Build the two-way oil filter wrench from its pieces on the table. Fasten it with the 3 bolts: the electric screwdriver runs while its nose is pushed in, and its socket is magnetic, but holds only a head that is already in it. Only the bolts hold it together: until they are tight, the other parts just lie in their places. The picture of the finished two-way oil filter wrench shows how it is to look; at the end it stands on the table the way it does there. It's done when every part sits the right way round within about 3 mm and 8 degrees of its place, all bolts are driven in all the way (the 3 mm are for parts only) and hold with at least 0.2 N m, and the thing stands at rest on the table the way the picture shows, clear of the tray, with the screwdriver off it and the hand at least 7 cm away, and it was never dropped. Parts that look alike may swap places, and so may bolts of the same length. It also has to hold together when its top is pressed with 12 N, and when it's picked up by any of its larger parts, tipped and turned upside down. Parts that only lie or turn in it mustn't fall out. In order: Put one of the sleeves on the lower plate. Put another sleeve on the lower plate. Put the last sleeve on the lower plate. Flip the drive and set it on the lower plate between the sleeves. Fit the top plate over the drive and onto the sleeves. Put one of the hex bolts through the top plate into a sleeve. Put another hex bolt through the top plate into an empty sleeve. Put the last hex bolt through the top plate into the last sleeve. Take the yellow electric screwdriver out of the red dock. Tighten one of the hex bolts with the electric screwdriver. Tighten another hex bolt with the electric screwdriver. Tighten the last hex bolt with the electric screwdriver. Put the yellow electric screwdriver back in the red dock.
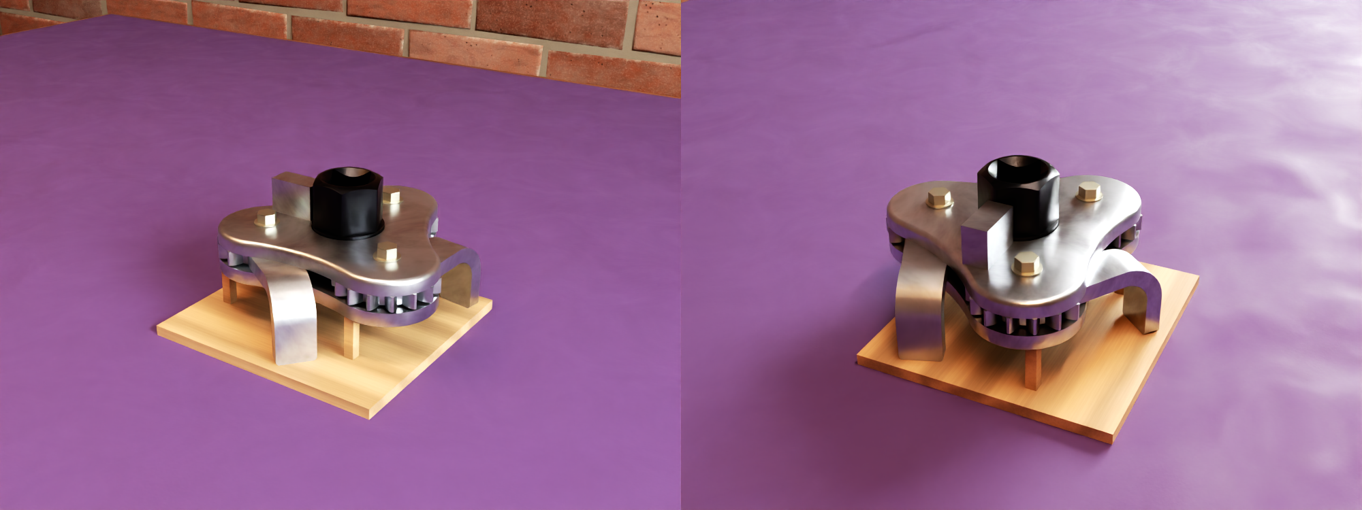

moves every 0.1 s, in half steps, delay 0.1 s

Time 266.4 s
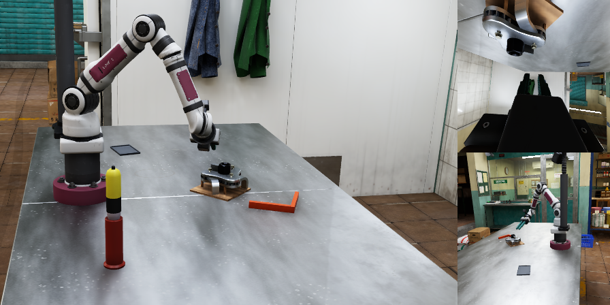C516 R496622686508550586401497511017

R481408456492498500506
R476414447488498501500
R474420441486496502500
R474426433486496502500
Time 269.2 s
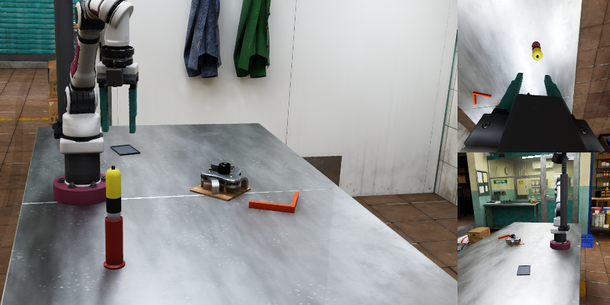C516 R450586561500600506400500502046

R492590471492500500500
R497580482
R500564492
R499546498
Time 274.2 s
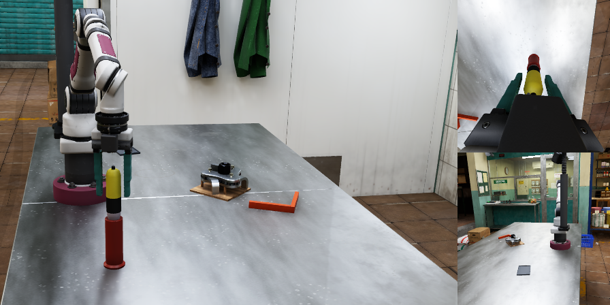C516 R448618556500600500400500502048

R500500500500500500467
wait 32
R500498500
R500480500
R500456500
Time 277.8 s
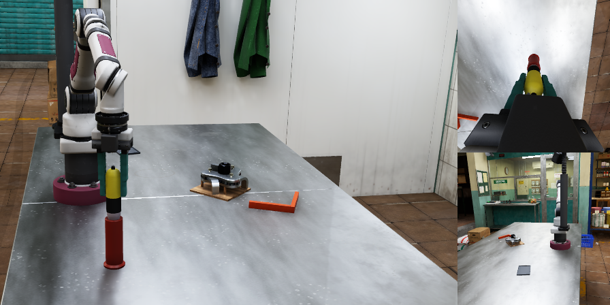C516 R448618556500600501400500502033

R501428502
R502408501
R502396501
R503396503
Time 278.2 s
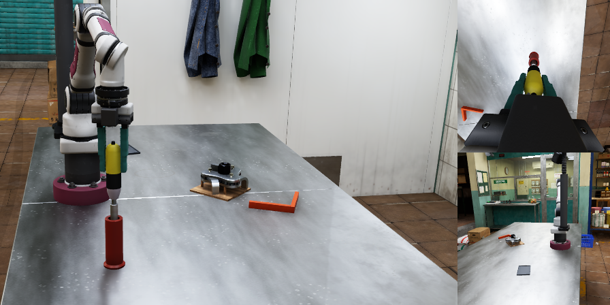C516 R448602556500600501400500502033

R510412528
R520434561499500498500
R527456586
R528472598501500498500
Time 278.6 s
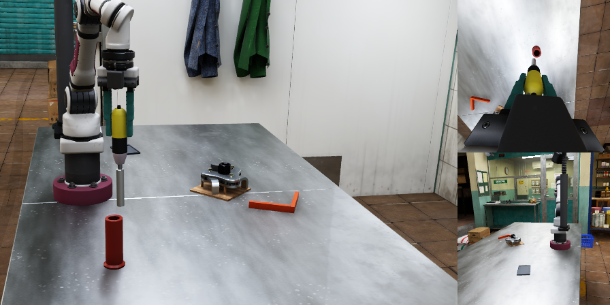C516 R451585565501600499400501502033

R530484604501500496500
R531490606503500495500
R531494606
R533496607503500497500
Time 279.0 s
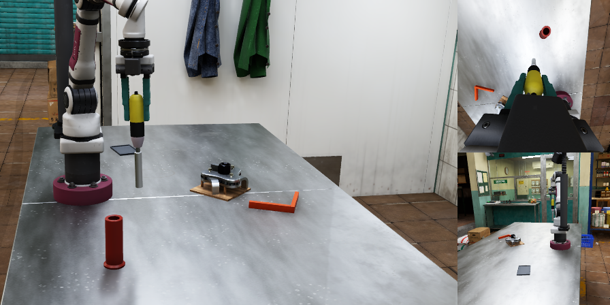C516 R458582587504600499400504502033

R535500606503500495500
R534500603503500495500
R534500603503500495500
R535500606
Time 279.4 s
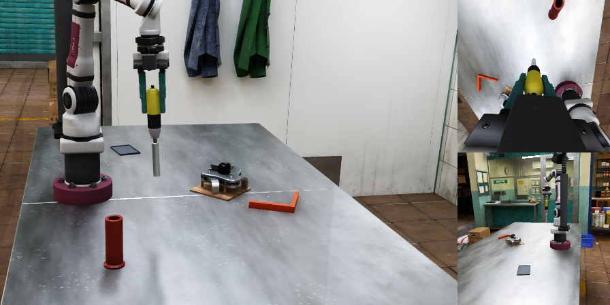C516 R465582609506600499400506502033

R533502607503498495500
R533504607
R533508605503500495500
R530508604505500494500
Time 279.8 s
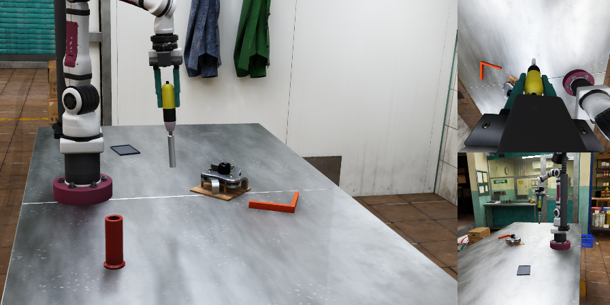C516 R472583631508600499400508501033

R530510604505500494500
R533512605
R533516605503500495500
R531518608
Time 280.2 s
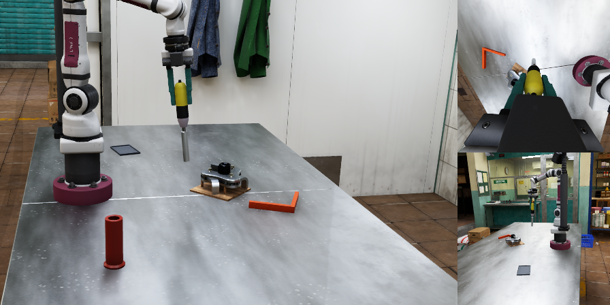C516 R478586653511599499401511502033

R533520605505500494500
R533522601
R532526597503498495500
R531532593503498495500
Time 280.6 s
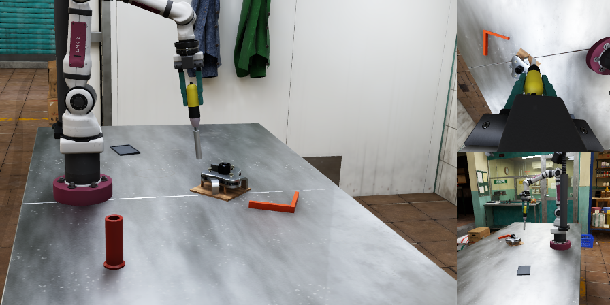C516 R485591674513599499401513502033

R525536578
R518538555
R509534533
R504528513
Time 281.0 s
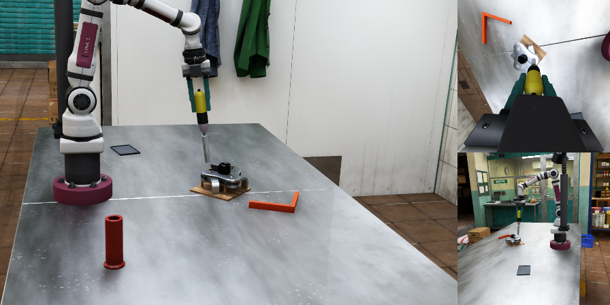C516 R490599689515599500401515501033

R501518504
hold
hold
hold
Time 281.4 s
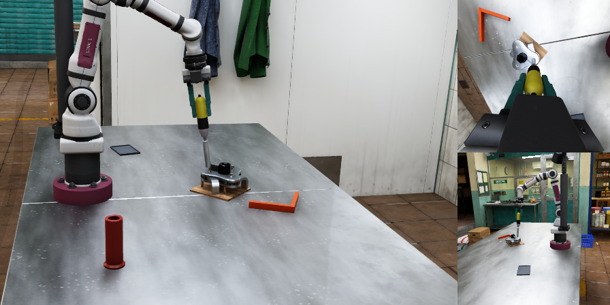C516 R490602690515599501401515501033

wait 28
R502502499
R502504499
R502504499
R502504499
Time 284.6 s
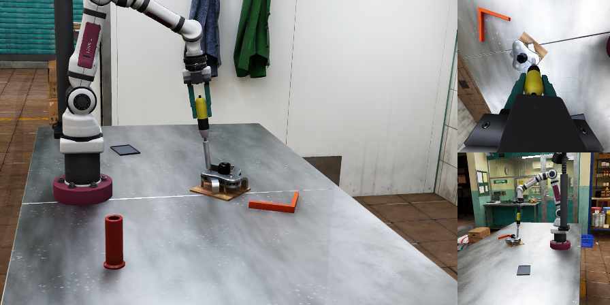C516 R491603690515599501401515501033

R502502499
R504502499
R506502500
R508502500
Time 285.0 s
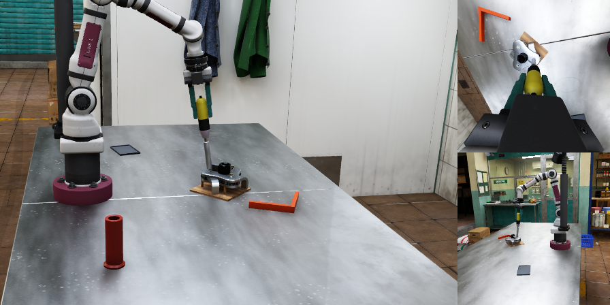C516 R491603689515599501401515501033

R508502500
R512502499501500504500
R516500499500500508500
R521502500500500508500
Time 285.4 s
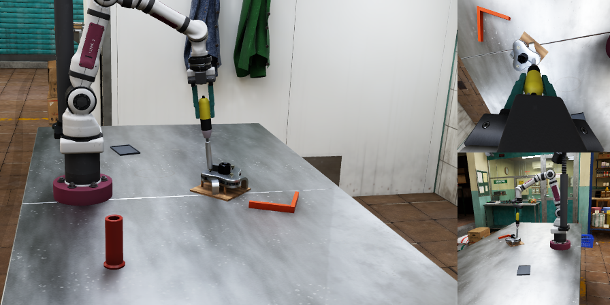C516 R493603689511599501401511501033

R521502500501500510500
R518500499501500510500
R515500500500500508500
R510500499500500506500
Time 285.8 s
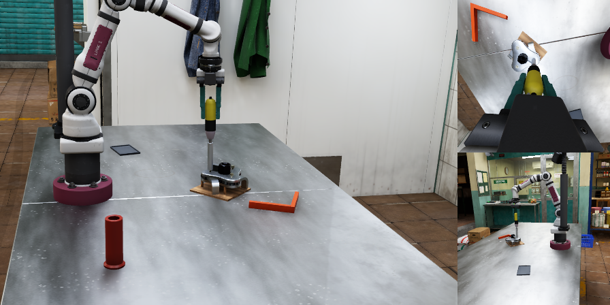C516 R497604689502600501400502502033

R506500500
hold
R500500500
hold
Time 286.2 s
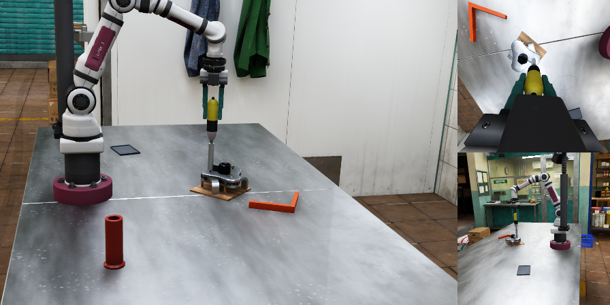C516 R498604689500600501400500501033

hold
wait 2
R500502500
R500504500
R500508500
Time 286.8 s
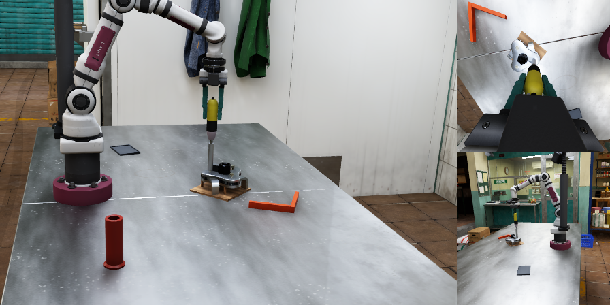C516 R498604689500600501400500501033

R501510502
hold
R500506500
R500508500
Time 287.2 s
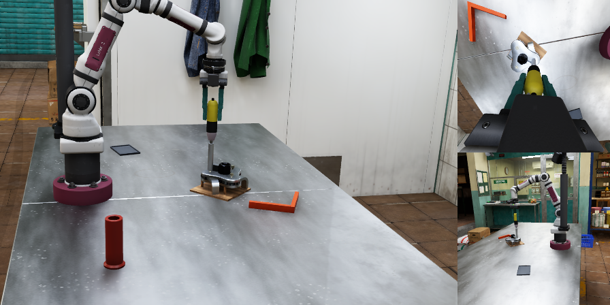C516 R498605690500600501400500501033

hold
hold
hold
hold
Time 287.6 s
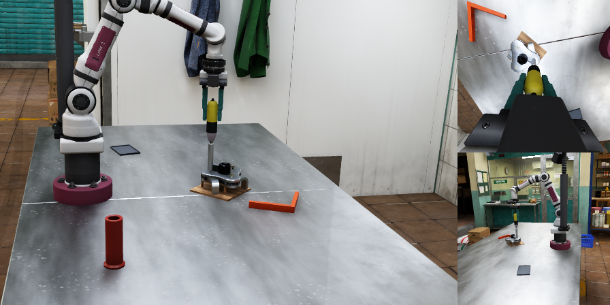C516 R498605690500600501400500501033

R502506499
hold
R500508500
hold
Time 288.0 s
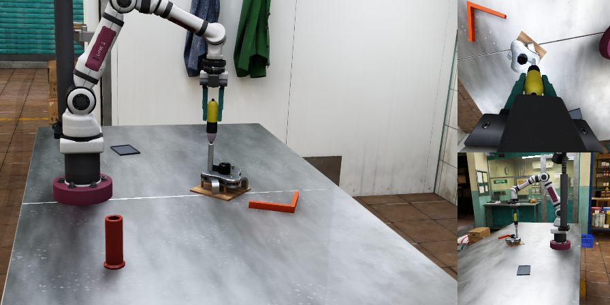C516 R498605689500600501400500501033

hold
hold
R500508500
hold
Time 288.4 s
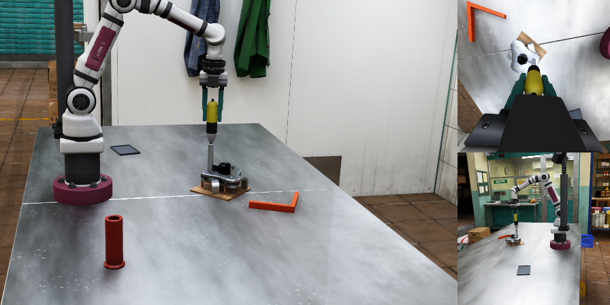C516 R498605690500600501400500501033

hold
hold
R502506499
hold
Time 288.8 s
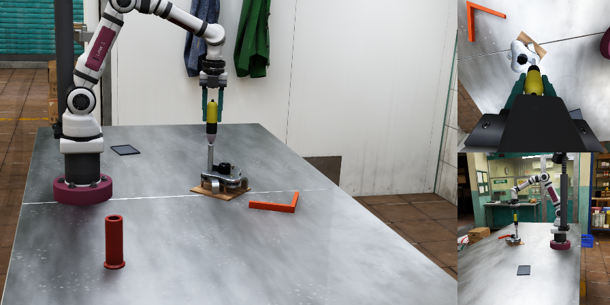C516 R498606690500600501400500501033

R500506500
R500508500
hold
hold
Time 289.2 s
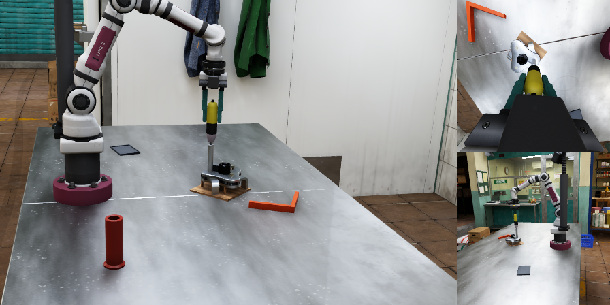C516 R498606689500600501400500501033

hold
hold
R502508499
hold
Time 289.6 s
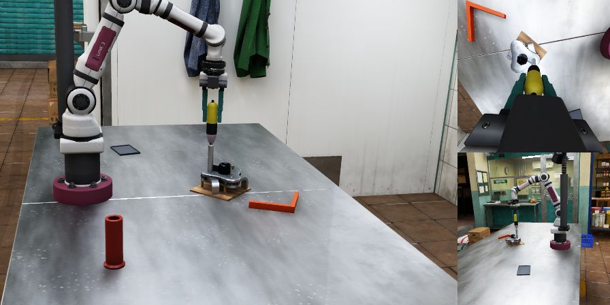C516 R498606689500600501400500501033

hold
hold
hold
R500506500499502498500
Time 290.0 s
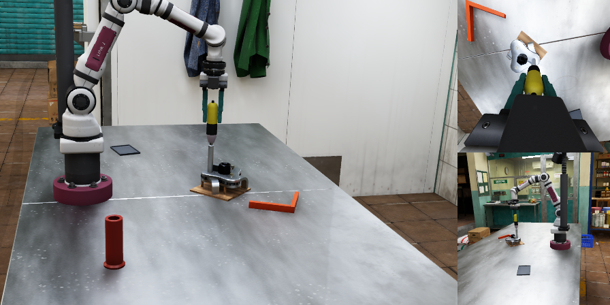C516 R498606689500600501400499501033

R500508500
hold
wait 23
R501500498
R502486499
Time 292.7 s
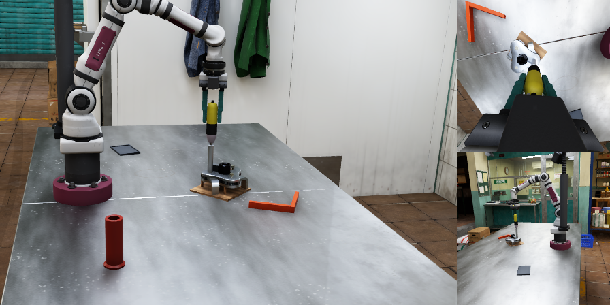C516 R498606690500600501400500502033

R506466505499500496500
R512448511500500492500
R524448524500500487500
R540468538501500481500
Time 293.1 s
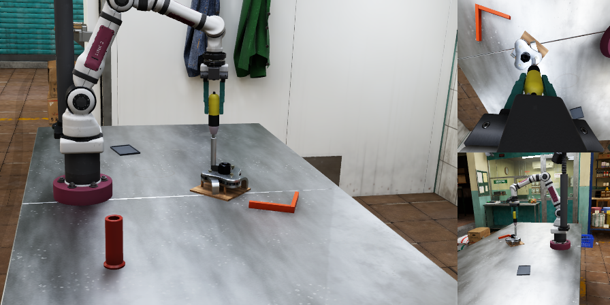C516 R500599691504600501400504502033

R543496542500500479500
R530518531500500485500
R518526518502500491500
R507524508
